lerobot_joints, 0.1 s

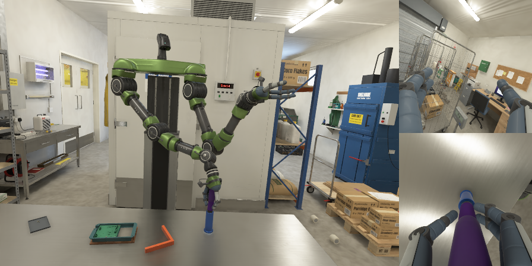R joints -58 43 38 -27 -49 -141, 473 332 904, 2 -4 -100, -87 -49 0, 29, tips 0 -23 145, 12 23 147, -12 24 147. L joints 41 25 126 40 -46 73, 565 605 1487, 59 77 23, 73 -64 25, 118, tips 0 68 145, 12 -67 146, -12 -67 147. Torso joints 722. Base. Camera 1471 210 1433, -98 4 -17, 3 100 6
{"right_j1.pos": -58.2, "right_j2.pos": 43.2, "right_j3.pos": 38.3, "right_j4.pos": -26.5, "right_j5.pos": -49.1, "right_j6.pos": -140.6, "right_grip.pos": 23, "right_thumb_x.pos": 0.0, "right_thumb_y.pos": -22.6, "right_thumb_z.pos": 145.0, "right_index_x.pos": 11.5, "right_index_y.pos": 23.5, "right_index_z.pos": 146.7, "right_middle_x.pos": -11.5, "right_middle_y.pos": 24.1, "right_middle_z.pos": 146.5, "left_j1.pos": 40.5, "left_j2.pos": 24.8, "left_j3.pos": 126.1, "left_j4.pos": 40.1, "left_j5.pos": -45.7, "left_j6.pos": 73.2, "left_grip.pos": 94, "left_thumb_x.pos": 0.0, "left_thumb_y.pos": 68.1, "left_thumb_z.pos": 145.4, "left_index_x.pos": 11.5, "left_index_y.pos": -67.1, "left_index_z.pos": 146.2, "left_middle_x.pos": -11.5, "left_middle_y.pos": -66.9, "left_middle_z.pos": 146.8, "t1.pos": 721.6, "forward.pos": 0.0, "left.pos": 0.0, "turn_left.pos": 0.0}

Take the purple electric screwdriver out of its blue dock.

{"right_j1.pos": -58.6, "right_j2.pos": 43.9, "right_j3.pos": 36.9, "right_j4.pos": -27.7, "right_j5.pos": -49.1, "right_j6.pos": -139.9, "right_grip.pos": 28, "right_thumb_x.pos": 0.0, "right_thumb_y.pos": -26.2, "right_thumb_z.pos": 145.0, "right_index_x.pos": 11.5, "right_index_y.pos": 25.7, "right_index_z.pos": 146.7, "right_middle_x.pos": -11.5, "right_middle_y.pos": 25.7, "right_middle_z.pos": 146.5, "left_j1.pos": 40.5, "left_j2.pos": 24.8, "left_j3.pos": 126.0, "left_j4.pos": 40.2, "left_j5.pos": -45.7, "left_j6.pos": 73.2, "left_grip.pos": 93, "left_thumb_x.pos": 0.0, "left_thumb_y.pos": 67.9, "left_thumb_z.pos": 145.4, "left_index_x.pos": 11.5, "left_index_y.pos": -66.4, "left_index_z.pos": 146.3, "left_middle_x.pos": -11.5, "left_middle_y.pos": -66.2, "left_middle_z.pos": 146.5, "t1.pos": 721.6, "forward.pos": 0.0, "left.pos": 0.0, "turn_left.pos": 0.0}
